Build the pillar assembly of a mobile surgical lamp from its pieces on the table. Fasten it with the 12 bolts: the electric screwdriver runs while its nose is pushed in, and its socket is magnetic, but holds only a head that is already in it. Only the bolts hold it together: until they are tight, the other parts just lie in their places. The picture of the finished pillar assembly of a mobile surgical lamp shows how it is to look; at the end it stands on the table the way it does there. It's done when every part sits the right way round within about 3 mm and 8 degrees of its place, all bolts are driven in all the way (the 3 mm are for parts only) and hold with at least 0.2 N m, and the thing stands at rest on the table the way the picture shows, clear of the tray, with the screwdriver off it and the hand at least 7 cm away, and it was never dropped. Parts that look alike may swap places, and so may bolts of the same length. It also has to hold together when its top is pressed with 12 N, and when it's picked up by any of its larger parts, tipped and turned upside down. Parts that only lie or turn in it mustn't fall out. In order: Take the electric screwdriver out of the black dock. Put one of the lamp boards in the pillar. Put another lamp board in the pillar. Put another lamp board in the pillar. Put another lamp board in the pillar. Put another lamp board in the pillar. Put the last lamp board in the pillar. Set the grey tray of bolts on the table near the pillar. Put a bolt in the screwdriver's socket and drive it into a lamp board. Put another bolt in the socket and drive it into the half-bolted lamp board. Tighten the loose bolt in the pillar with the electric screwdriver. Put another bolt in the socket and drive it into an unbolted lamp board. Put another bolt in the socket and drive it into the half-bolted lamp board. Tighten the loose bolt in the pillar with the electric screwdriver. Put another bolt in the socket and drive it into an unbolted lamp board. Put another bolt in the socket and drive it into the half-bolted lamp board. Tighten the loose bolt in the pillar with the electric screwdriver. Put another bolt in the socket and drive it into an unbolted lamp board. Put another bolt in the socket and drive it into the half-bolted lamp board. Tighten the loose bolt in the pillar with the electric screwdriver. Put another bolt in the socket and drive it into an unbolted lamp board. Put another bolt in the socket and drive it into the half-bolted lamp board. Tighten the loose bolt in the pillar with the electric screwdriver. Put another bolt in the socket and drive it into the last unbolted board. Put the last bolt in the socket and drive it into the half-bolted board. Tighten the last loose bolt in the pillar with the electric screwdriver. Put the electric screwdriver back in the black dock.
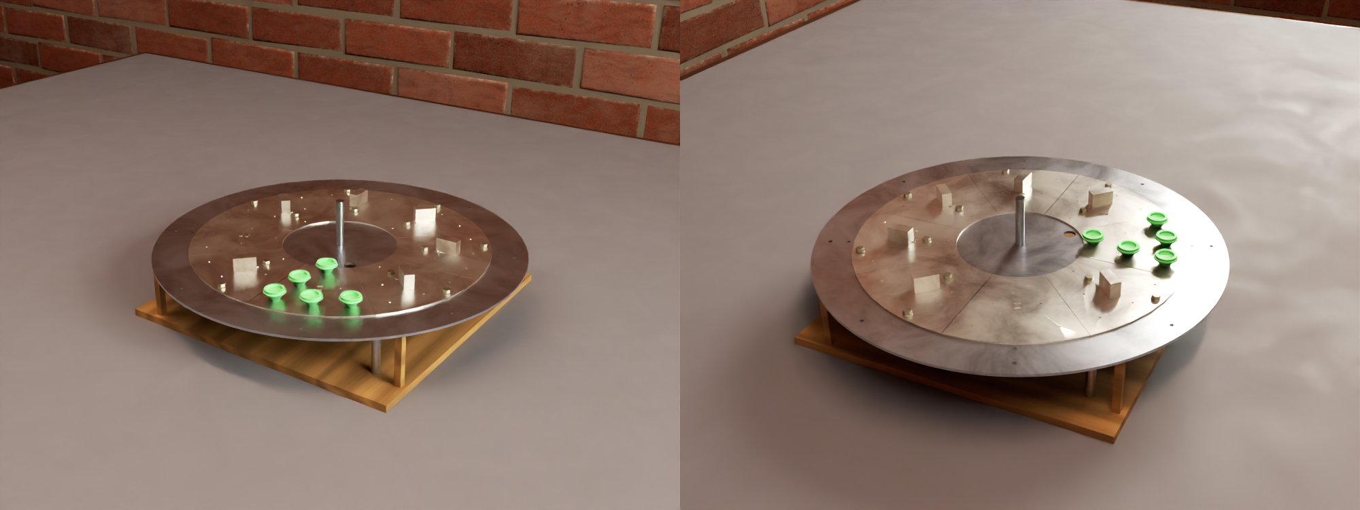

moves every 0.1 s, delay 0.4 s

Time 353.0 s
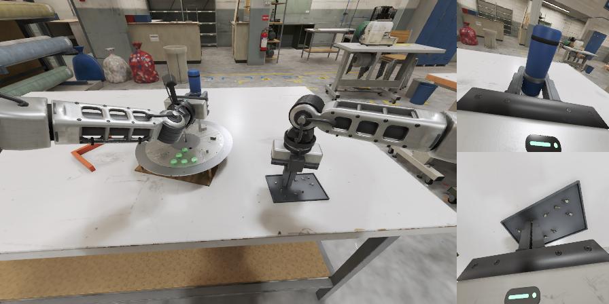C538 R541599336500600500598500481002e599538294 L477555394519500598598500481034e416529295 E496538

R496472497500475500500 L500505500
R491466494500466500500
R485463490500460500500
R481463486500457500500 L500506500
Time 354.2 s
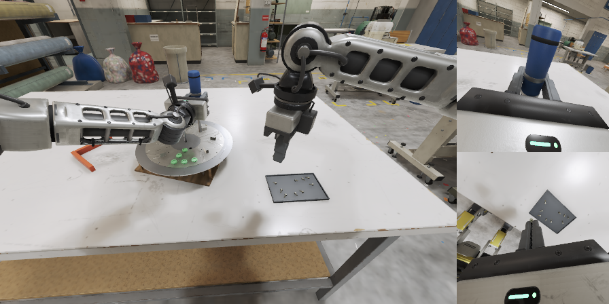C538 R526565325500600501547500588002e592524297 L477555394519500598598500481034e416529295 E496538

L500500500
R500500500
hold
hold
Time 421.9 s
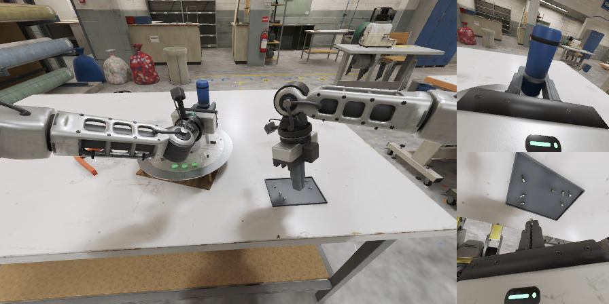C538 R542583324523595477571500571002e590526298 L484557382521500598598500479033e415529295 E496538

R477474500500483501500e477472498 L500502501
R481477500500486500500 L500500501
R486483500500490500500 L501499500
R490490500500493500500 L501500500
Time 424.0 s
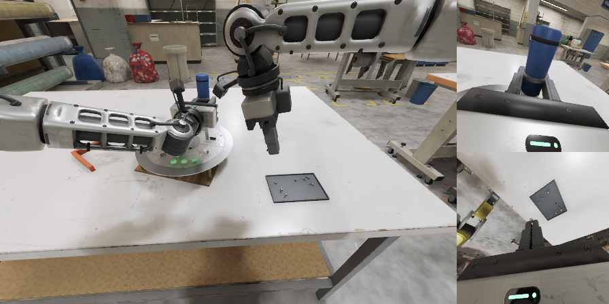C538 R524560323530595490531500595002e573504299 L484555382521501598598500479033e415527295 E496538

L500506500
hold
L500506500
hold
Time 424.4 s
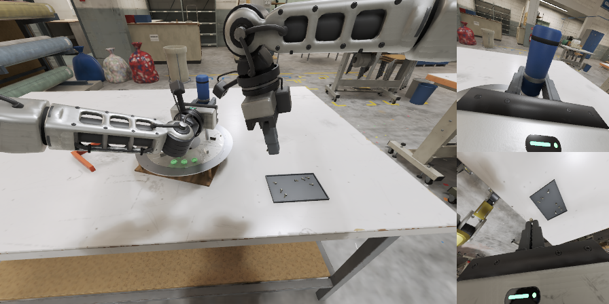C538 R524560323530595490531500595002e573504299 L484555382521500598598500479033e415528295 E496538

L500506500
hold
hold
L500506500
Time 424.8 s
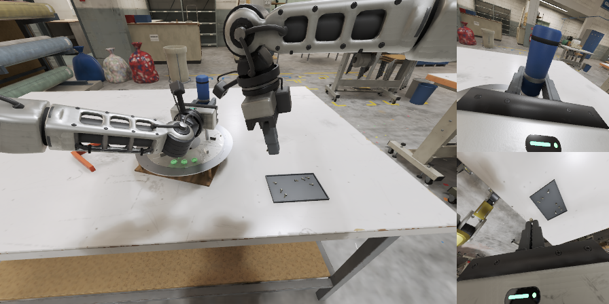C538 R524560323530595490531500595002e573504299 L484555382521500598598500479033e415528295 E496538

hold
hold
hold
hold
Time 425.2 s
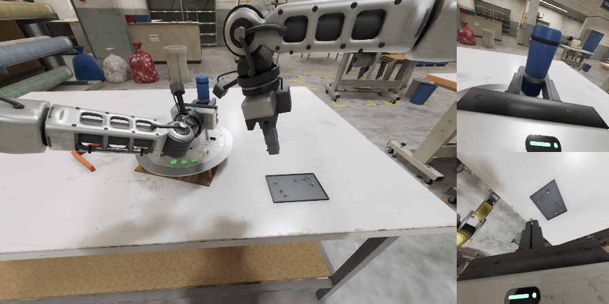C538 R524560323530595490531500595002e573504299 L484556382521500598598500479033e415528295 E496538

hold
hold
hold
hold
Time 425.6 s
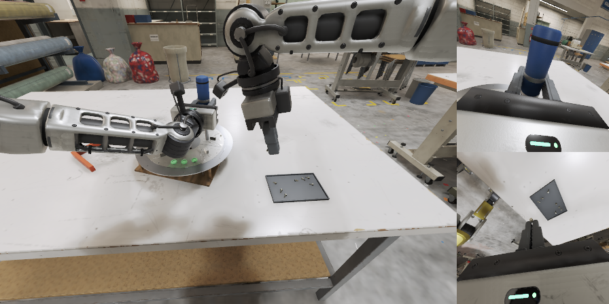C538 R524560323530595490531500595002e573504299 L484556382521500598598500479033e415528295 E496538

hold
L500503500
L500501500
L500500500
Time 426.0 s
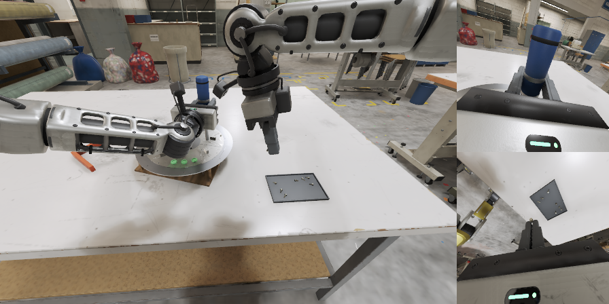C538 R524560323530595490531500595002e573504299 L484556382520500598598500480033e415528295 E496538

hold
L500501500
hold
hold
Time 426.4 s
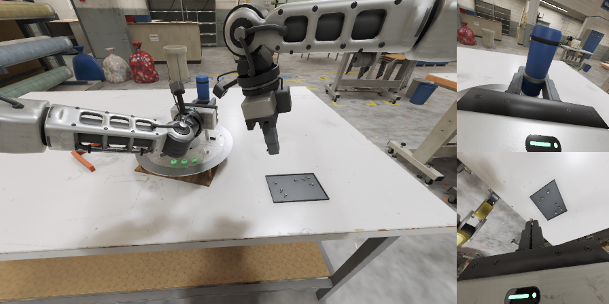C538 R524560323530595490531500595002e573504299 L484555382521500598598500479033e415527295 E496538

hold
hold
hold
hold
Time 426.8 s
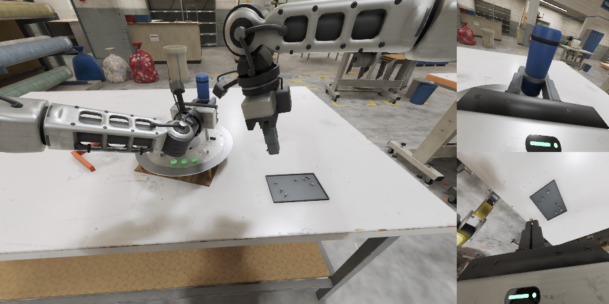C538 R524560323530595490531500595002e573504299 L484555382521500598598500479033e415527295 E496538

hold
hold
hold
hold
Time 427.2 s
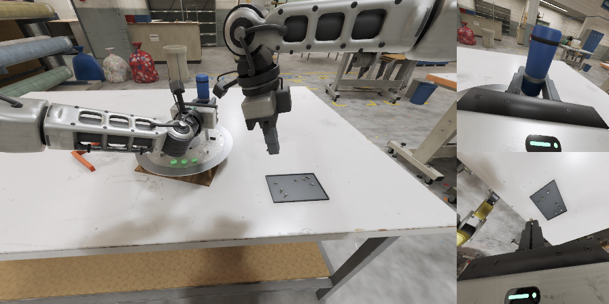C538 R524560323530595490531500595002e573504299 L484555382521500598598500479033e415527295 E496538

hold
hold
hold
hold
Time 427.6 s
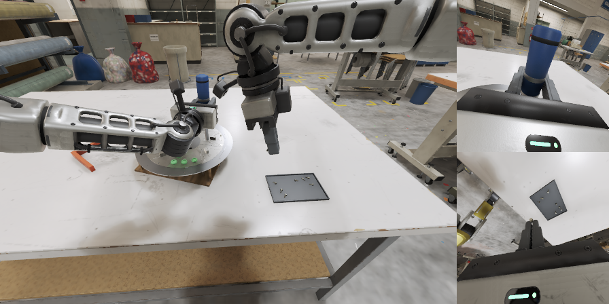C538 R524560323530595490531500595002e573504299 L484555382521500598598500479033e415527295 E496538

hold
L499501500500500499500
L497501500499500498500
L496501501499500496500
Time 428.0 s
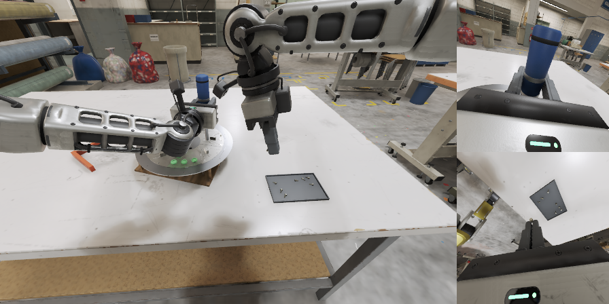C538 R524560323530595490531500595002e573504299 L484555382521500598598500479033e415527295 E496538

L494501501498500495500
L492501501498500493500
L491501501498500492500
L491501502498500492500
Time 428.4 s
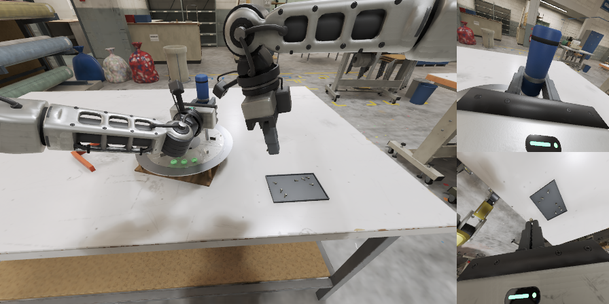C538 R524560323530595490531500595002e573504299 L484555382521500598598498479033e414528294 E496538

L491502502497500491500
L490502502498500491500
L491503501498500491500
L491504501498500491500
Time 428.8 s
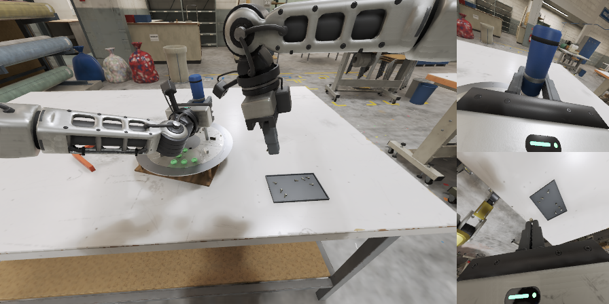C538 R524560323530595490531500595002e573504299 L480555383521500598597487479033e411530293 E496538

L491504502497500492500
L492503502497500493500
L494503501498500494500
L496502501499500495500
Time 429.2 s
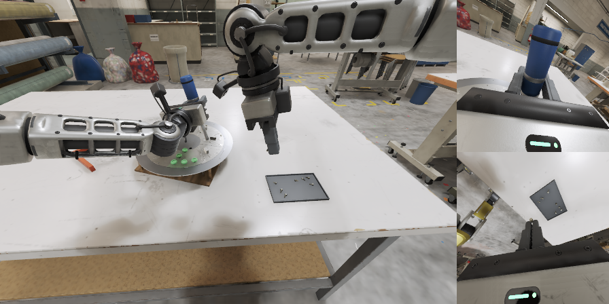C538 R524560323530595490531500595002e573504299 L476556383521500598595474480033e408533292 E496538

L498499501
L500494501
L503489500500500501500
L507483500501501502500e504486502
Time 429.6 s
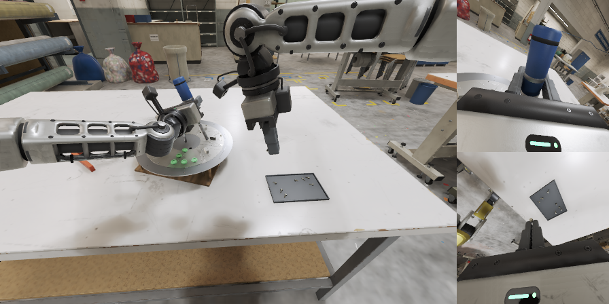C538 R524560323530595490531500595002e573504299 L473557384520500598591464481033e406535290 E496538

Re500496498 L513482502502502505500
L519485503503502509500
L525489504503503512500
L530493504503503514500
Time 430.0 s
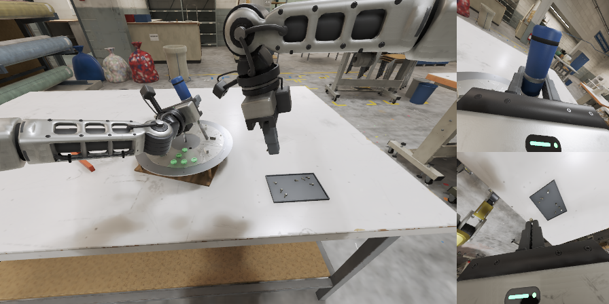C538 R524560323530595490531500595002e573504299 L473554384521501598591463481033e406532291 E496538

L532495504504503514500
L530497503504503513500
L524501503503503511500
L517504502502502508500
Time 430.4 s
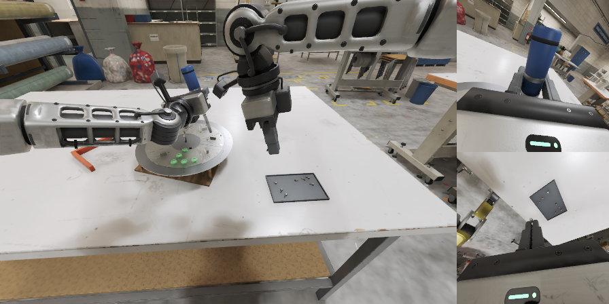C538 R524560323531595490531500595002e573503299 L482549386525500597594478476033e414527294 E496538

L510507500501501505500
L505508500500501503500
L502505500
L500503500
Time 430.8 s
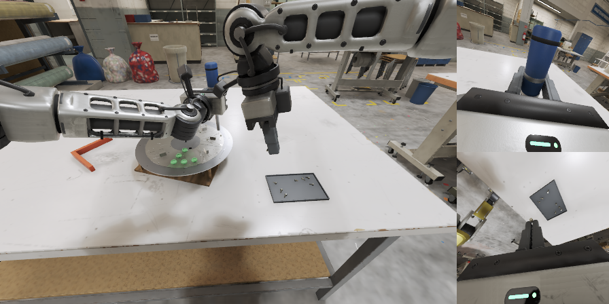C538 R524560323530595490531500595002e573503299 L494549387529500596596496471033e422526297 E496538

hold
hold
hold
hold
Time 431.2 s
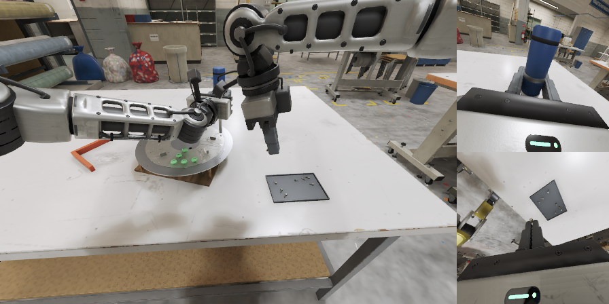C538 R524560323530595490531500595002e573503298 L496552387530501595595500470033e423527297 E496538

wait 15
L500500499
L501501499
hold
L501502500
L500503500
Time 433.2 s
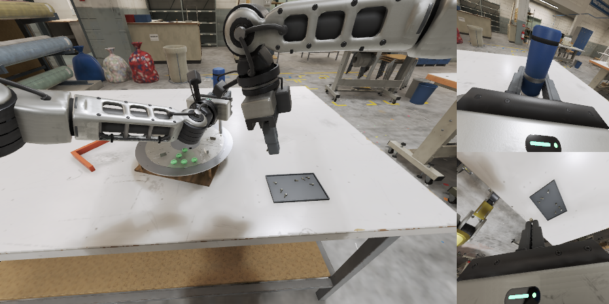C538 R524560323530595490531500595002e573503299 L496552387530501595595500470033e423527297 E496538

L500504499
L500503499
L500504500
L500505500500500500500e502500501
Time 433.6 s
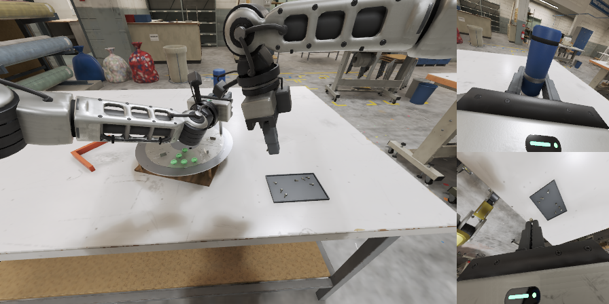C538 R524560323530595490531500595002e573503299 L496554387530501595595500470033e423528298 E496538

L500506500
L500507500
hold
L500506500
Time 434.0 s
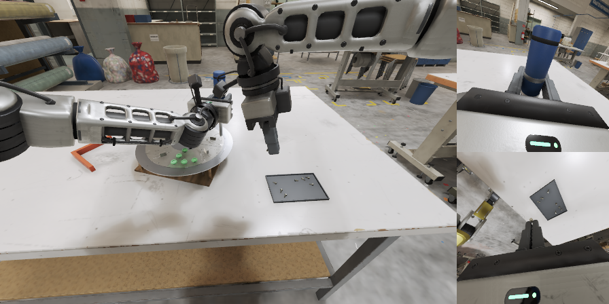C538 R524560323530595490531500595002e573503299 L496555387530500595595500470033e424529298 E496538

L500506500
hold
L500505500
L500506499
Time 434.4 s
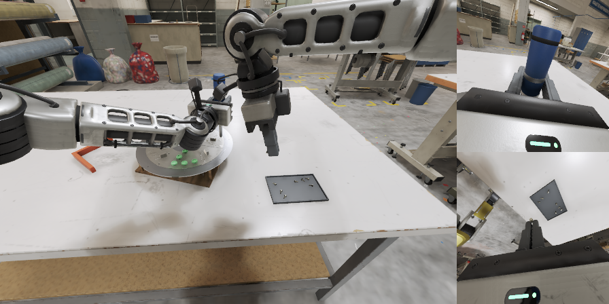C538 R524561323530595490531500595002e573504299 L496556387530500596596500470033e424530298 E496538

hold
hold
hold
L500506500
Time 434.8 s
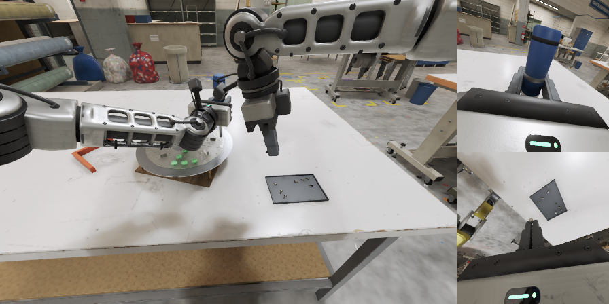C538 R524561323530595490531500595002e573504299 L496556387530500596596500470033e424530298 E496538

hold
L501506500
hold
hold
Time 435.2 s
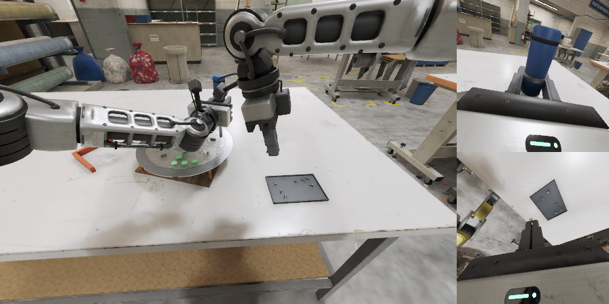C538 R524561323530595490531500595002e573504299 L496556387530500596596500470033e424530298 E496538

hold
hold
L500506500
hold
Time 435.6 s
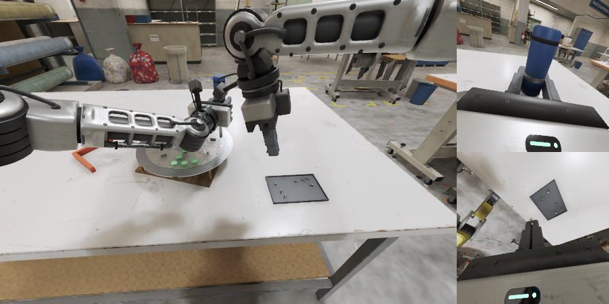C538 R524561323530595490531500595002e573504299 L496557387529500596596500471033e424530298 E496538

hold
hold
hold
hold
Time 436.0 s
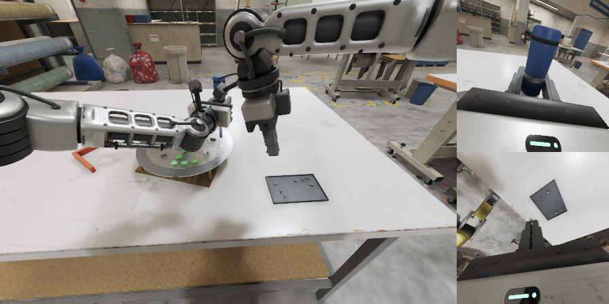C538 R524561323530595490531500595002e573504299 L496557387530500596596500470033e424530298 E496538

hold
hold
hold
L501504500
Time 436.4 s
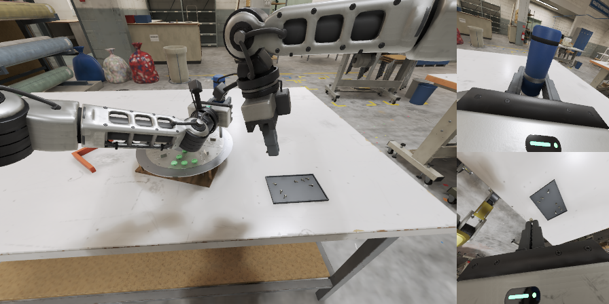C538 R524561323530595490531500595002e573504299 L496557387530500596596500470033e424530298 E496538

L500503500
L500502500
L500501500
L500500500
hold
L500500500
hold
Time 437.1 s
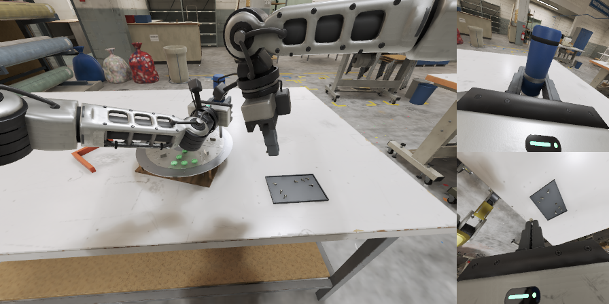C538 R524561323530595490531500595002e573504299 L496556387530500596596500470033e424530298 E496538

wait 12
L500501500
L499501500499500498500
L497502500499500497500
L495502501498500495500
L494502502497500493500
L492503502497500492500
L491503502497501491500
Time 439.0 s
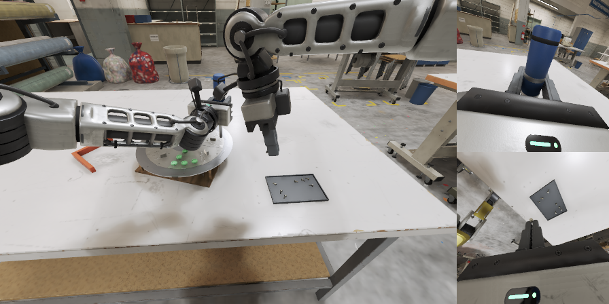C538 R524561323530595490531500595002e573504299 L496556388529500596596498471033e423530298 E496538

L491503502497501491500
L491503502496500491500
L491504503496500491500
L491505503496500491500
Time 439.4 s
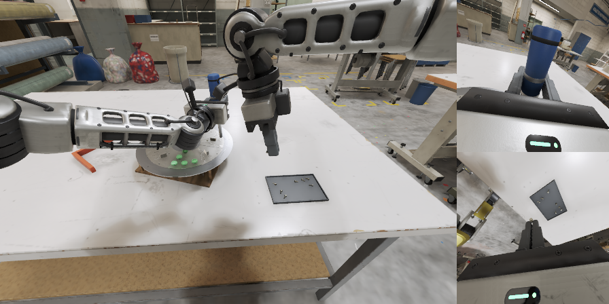C538 R524561323530595490531500595002e573504299 L493556388529500596595488471033e420533297 E496538

L492504502497500491500
L493504502497500492500
L495503502497500494500
L496502502498500496500
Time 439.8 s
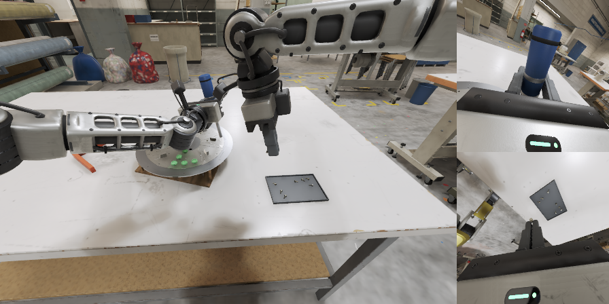C538 R524561323530595490531500595002e573504299 L488557390530500596592474471033e417536296 E496538

L498499501499501497500
L499494500
L500486499
L500476497500500498500
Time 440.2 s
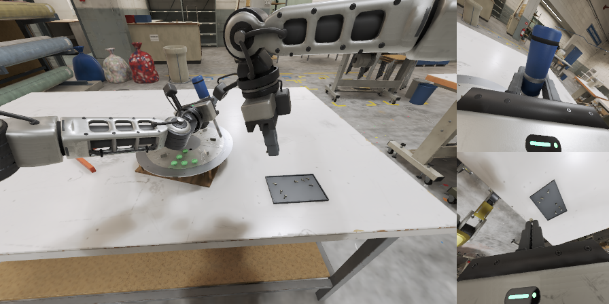C538 R524561323530595490531500595002e573504299 L485558391529500596589464473033e415537295 E496538

R500499499 L500471492499500494500
L499479485497500491500e490487495
L498485476496500486500
L498492466494500481500
